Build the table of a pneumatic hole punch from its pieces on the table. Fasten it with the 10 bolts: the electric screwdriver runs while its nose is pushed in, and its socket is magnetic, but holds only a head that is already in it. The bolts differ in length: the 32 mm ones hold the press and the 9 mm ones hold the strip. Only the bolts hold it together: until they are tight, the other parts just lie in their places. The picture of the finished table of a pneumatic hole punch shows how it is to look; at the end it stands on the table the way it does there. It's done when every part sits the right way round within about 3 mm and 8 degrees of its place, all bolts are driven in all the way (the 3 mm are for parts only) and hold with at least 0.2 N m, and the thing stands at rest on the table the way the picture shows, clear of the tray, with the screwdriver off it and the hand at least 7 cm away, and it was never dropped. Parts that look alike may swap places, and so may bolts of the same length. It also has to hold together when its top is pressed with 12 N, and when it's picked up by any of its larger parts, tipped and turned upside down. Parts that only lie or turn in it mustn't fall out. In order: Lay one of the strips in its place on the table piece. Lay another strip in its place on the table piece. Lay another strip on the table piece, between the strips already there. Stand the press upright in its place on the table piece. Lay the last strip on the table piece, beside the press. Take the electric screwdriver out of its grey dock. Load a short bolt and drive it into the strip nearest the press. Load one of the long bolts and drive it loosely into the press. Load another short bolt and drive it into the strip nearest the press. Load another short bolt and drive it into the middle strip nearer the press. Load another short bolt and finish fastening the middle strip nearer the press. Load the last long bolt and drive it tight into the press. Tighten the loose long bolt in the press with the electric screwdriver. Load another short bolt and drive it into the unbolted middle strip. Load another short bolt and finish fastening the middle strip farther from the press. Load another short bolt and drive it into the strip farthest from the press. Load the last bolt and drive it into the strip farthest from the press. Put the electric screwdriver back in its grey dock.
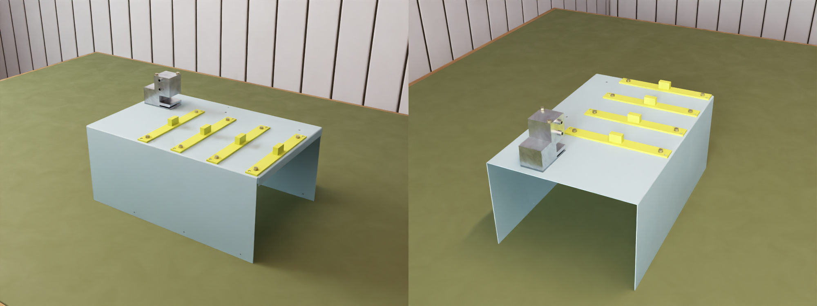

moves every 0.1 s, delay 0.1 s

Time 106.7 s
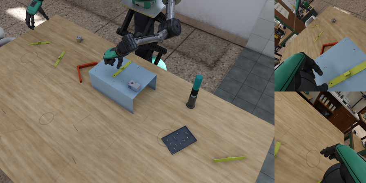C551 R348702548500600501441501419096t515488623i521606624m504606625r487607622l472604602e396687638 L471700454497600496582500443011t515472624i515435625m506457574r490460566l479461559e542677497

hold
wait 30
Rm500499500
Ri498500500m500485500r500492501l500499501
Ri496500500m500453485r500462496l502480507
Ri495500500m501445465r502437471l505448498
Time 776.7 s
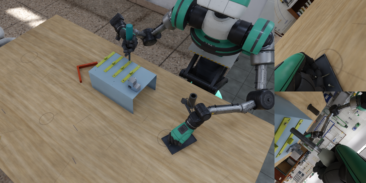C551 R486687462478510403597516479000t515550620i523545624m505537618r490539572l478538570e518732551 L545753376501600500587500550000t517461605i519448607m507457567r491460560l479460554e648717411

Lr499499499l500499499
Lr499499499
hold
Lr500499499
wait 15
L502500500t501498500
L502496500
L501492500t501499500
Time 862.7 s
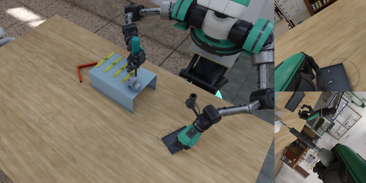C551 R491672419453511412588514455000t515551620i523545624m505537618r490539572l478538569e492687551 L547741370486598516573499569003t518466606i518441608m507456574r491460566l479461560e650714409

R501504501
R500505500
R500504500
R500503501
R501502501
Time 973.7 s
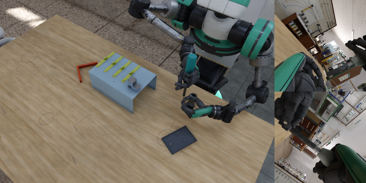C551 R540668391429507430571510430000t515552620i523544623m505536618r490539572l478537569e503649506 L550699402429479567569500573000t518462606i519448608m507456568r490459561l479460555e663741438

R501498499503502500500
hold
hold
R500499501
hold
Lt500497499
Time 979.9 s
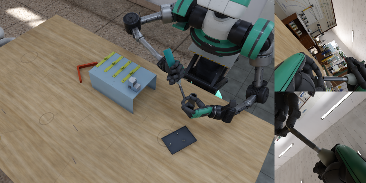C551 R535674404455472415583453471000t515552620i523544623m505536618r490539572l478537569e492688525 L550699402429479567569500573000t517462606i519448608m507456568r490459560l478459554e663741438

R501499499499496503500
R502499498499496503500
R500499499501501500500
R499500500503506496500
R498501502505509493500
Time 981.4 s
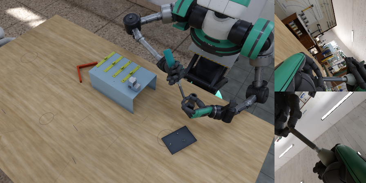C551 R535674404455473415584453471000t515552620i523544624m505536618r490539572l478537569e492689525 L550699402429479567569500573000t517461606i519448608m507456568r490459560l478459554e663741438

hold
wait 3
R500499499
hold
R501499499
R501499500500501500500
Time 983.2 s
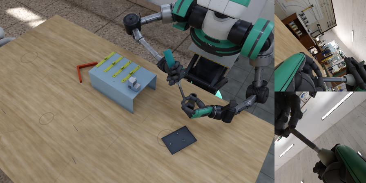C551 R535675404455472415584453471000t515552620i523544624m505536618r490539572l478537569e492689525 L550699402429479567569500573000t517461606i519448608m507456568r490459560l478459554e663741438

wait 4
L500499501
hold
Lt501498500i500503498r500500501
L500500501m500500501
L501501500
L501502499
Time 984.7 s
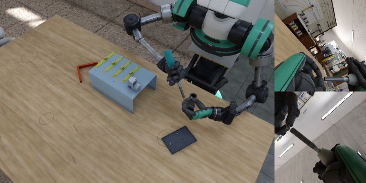C551 R535675404455472415583453471000t515552620i523544624m505536618r490539572l478537569e492690525 L551701400429479567569500573000t518462607i519448608m507456568r490459561l479460555e663741439

hold
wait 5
R500498500 Lt500498499
R500497500
R499495501
R500493501
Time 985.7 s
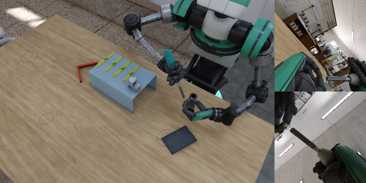C551 R535674404455472415583453471000t515552620i523544624m505536618r490539572l478537569e492690525 L552702400429479567569500573000t518462607i519448608m507456568r490459561l479460555e663741439

R503489498505502500500
R509484493510504500500
R515481489514506501500e500473483 L499497502
R518481487517507501500 L497495504
R518482486518508501500 L496493505
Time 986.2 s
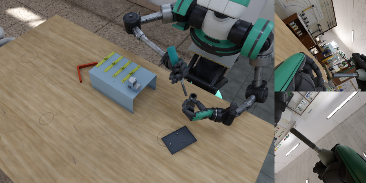C551 R537669401450481415582457462000t515552620i523544624m505536618r490539572l478537569e492684521 L551702400429479567569500573000t518462607i519448608m507456568r490459561l479460555e663741439

R518482486519508501500 L497492505
R518482486519508501500 L498494504
R518480486518508501500
R517480484518508501500e524452475
R517481483518508501500 Le500499500
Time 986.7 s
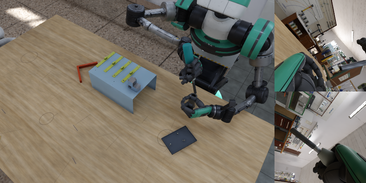C551 R546661393439505421575473440000t515552620i523544624m505536618r490539572l478537569e497662508 L550699402429479567569500573000t518462607i519448608m507456568r490459561l479460555e663741438

R516481485516507501500e528460480
R513488489514506500500
R507487493508504500500
hold
hold
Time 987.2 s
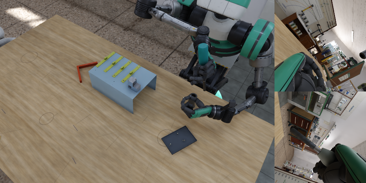C551 R552654386430522432568491427000t515552620i523544624m505536618r490539572l478537569e510645498 L550699402429479567569500573000t518462607i519448608m507456568r490459561l479460555e663741438

hold
hold
hold
hold
hold
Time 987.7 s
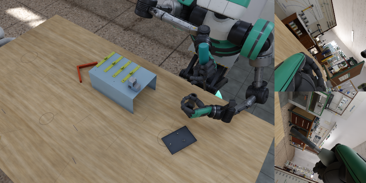C551 R552654386430522432568491427000t515552620i523544624m505536618r490539572l478537569e510645498 L550699402429479567569500573000t518462607i519448608m507456568r490459561l479460555e663741438

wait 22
Lt500498498
hold
hold
Li500502499
hold
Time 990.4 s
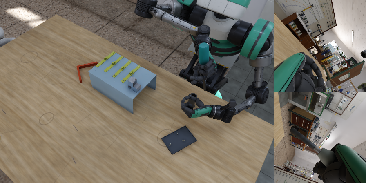C551 R552654386430522432568491427000t515552620i523544624m505536618r490539572l478537569e510645498 L550699402429479567569500573000t518462606i519448608m507456568r490459561l479460555e663741438

hold
hold
R500499501
R496503502502500502500
R491507504503500505500
R484511505504500510500
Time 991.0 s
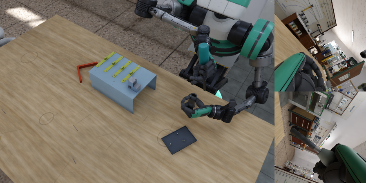C551 R551654386430522432568492427000t515552620i523544624m505536618r490539572l478537569e509645498 L550699402429479567569500573000t518462606i519448608m507456568r490459561l479460555e663741438

R479515506505500513500e493497512
R478521506505500513500
R481523506505500511500
R488523504504500507500
R494515502
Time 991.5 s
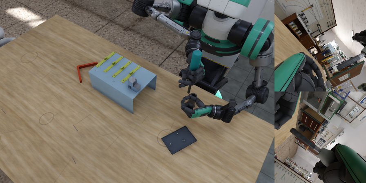C551 R542663389427512433568512428000t515552620i523544624m505536618r490539572l478537569e506646503 L550699402429479567569500573000t518462606i519448608m507456568r490459561l479460555e663741438

R499508501
hold
hold
hold
hold
Li501503498
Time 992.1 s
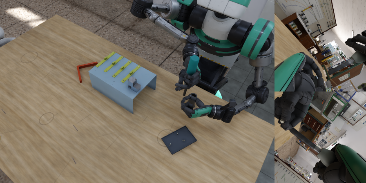C551 R540668389426510433567515428000t515552620i523544624m505536618r490539572l478537569e505648503 L550699402429479567569500573000t518462606i519448608m507456568r490459561l479460555e663741438

Lt500497499
Ll500499499
Lm500500499r500500499
hold
hold
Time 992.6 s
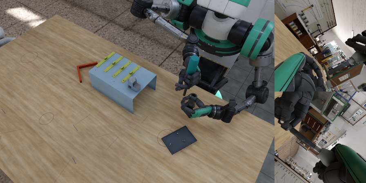C551 R540668389426510433567515428000t515552620i523544624m505536618r490539572l478537569e505648503 L550699402429479567569500573000t517461606i520448608m507456568r490459560l479459554e663741438

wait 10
Lt501497499
hold
hold
hold
hold
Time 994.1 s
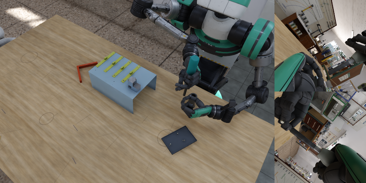C551 R540668389426510433567515428000t515552620i523544624m505536618r490539572l478537569e505648503 L550699402429479567569500573000t518461606i520448608m507456567r490459560l479459554e663741438

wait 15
R500499501500499499500
R498499506494498497500
R495499512488497495500
R493499516485496493500e482523518
R494500517484496493500 Le499499500
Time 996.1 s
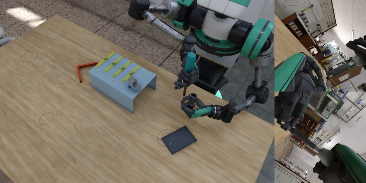C551 R539668392429506430570503429000t515552620i523544623m505536618r490539572l478537569e501652506 L550699402429479567569500573000t518461606i520448608m507456567r490459560l479459554e663741438

R494503515484495493500
R495500514483495493500
R493507514485494492500 L501502501500501500500
R492504512485494492500 L500500500
R492504512485494492500
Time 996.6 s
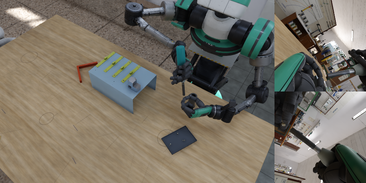C551 R536669400436493424575474439000t515552620i523544623m505536618r490539572l478537569e494667516 L550699402429479568569500572000t518461606i520448608m507456567r490459560l479459554e662741438

R493506512485494493500
R494507511485493493500
R493508510485493492500
R492509508485493492500e500523509
R492510507485493492500
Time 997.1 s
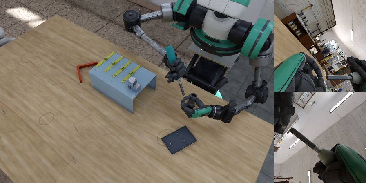C551 R533672406444480420576450459000t515552620i523544623m505536618r490539572l478537569e491683524 L550699402430479568569500572000t518461606i520448608m507456567r490459560l479459554e662741438

R493512506486492492500
R493514504487492492500
R495510502491494495500
L500499501
R501499500
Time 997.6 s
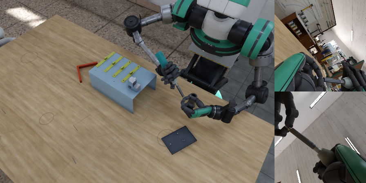C551 R530678408451469419573435481000t515552620i523544623m505536618r490539572l478537569e493692525 L550699402430479568569500572000t518461606i520448608m507456567r490459560l479459554e662741438

hold
R501500500
hold
R501499499500499502500
R502498499499498503500
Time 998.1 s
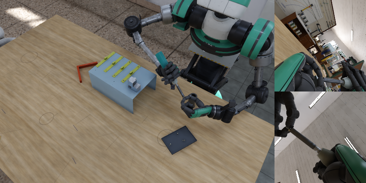C551 R530678408451468419573435481000t515552620i523544623m505536618r490539572l478537569e493693525 L550699402430479568569500572000t518461606i520448608m507456567r490459560l479459554e662741438

R500500498501501499500
R498503498505504495500
R499502499504503496500
R501499500500500501500
R502498500498499502500
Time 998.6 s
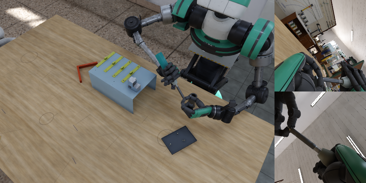C551 R530679407449471419572434478000t515552620i523544623m505536618r490539572l478537569e493693524 L550699402430479568569500572000t518461606i520448608m507456567r490459560l479459554e662741438

R501498500499499501500
R501499500
hold
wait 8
Lt500498499
hold
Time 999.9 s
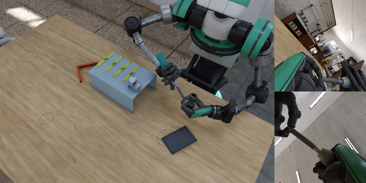C551 R530679407451469419574435481000t515552620i523544623m505536618r490539572l478537569e493693524 L550699402430479568569500572000t518461606i520448608m507456567r490459560l479459554e662741438

L500499500m500500501r500500501
L501500499i500503499l500500501
L502501499
L503502497
L504502496
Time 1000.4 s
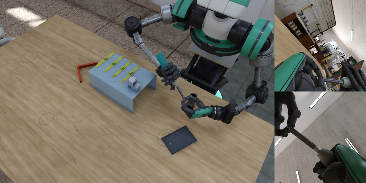C551 R530679407451468419574435481000t515552620i523544623m505536618r490539572l478537569e493693524 L550700401430479568569500572000t518462606i519448608m507456568r490459561l478459555e662741438

L504502496t501498499
L503502497
L502501499
L501500500t500498499
Ll501501500
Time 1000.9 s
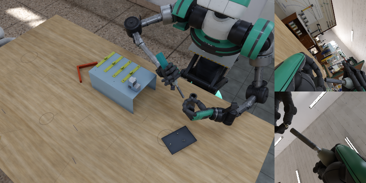C551 R530679407451468419573435481000t515552620i523544623m505536618r490539572l478537569e493693524 L552701400430479568569500572000t518462606i519448608m507456568r490459561l478459555e663741438

hold
hold
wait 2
R500498500
R500496500
R500495500
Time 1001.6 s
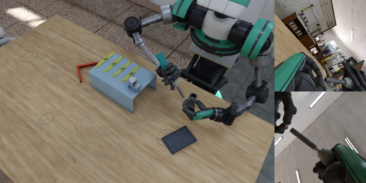C551 R530678407451468419573435481000t515552620i523544623m505536618r490539572l478537569e493693524 L552701400430479568569500572000t518462606i519448608m507456568r490459561l479460555e663741438

R501494499503501501500 L501500500
R503492497507503503500e498490500
R505491494511504505500 L500499501
R506491492514505507500 L498497504
R507493492515506507500 L496496506
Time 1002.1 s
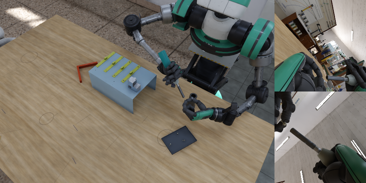C551 R531676405449474418575441471000t515552620i523544623m505536618r490539572l478537569e492690524 L552701400430479568569500572000t518462606i519448608m507456568r490459561l479460555e663741438

R508493492516506507500 L497495506
R508493491516505508500 L498495505
R507492491516505508500
R508493491516506507500e502469487
R508493491516506507500
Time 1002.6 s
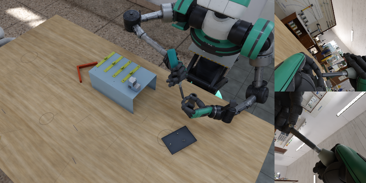C551 R534673400442489419578463450000t515552620i523544623m505536618r490539572l478537569e492681521 L551699402430479568569500572000t518462606i519448608m507456568r490459561l479460555e663741438

R508493491516506507500
R508492491515506507500
R508491491515506507500
R507492491516506507500
R507493491516506507500e516463484
